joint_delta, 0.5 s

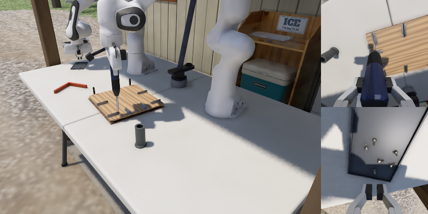R joints -48 24 -11 139 15 19 -142, 293 -781 44, 0 1 -100, 93 -36 0, 8. L joints 18 -2 13 136 1 46 8, 486 108 239, 0 0 -100, -37 -93 0, 33. Camera 945 966 587, -56 -67 -48, -77 64 0

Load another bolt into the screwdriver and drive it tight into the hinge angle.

R499505502499501492499510 L500499500499500502500467
